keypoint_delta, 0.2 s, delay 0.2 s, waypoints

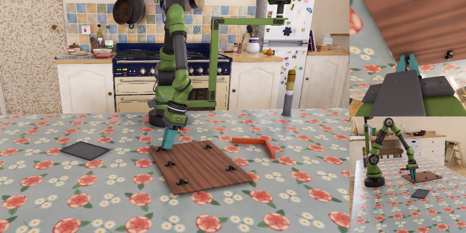R -25 403 927, -25 97 -8, 31 0 -95, 12. Camera 433, 0 31 95, 100 -1 0

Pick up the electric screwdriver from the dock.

R500472500488500538512500462
